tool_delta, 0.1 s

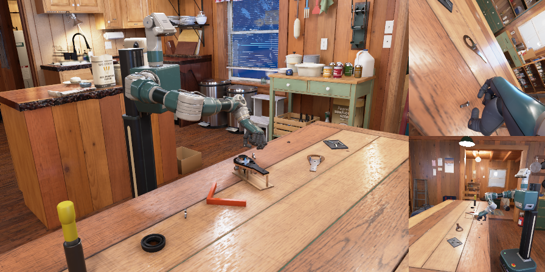R 195 517 1386, -15 96 -23, 83 0 -56, 13, tips 17 27 105, 17 67 106, 6 44 73, -10 40 65, -21 39 58. Base. Camera 558, -1 30 95, 100 4 0

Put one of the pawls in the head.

R499499501508490525502t499498500i499501501m500500501r500500502l500500500 B500500500
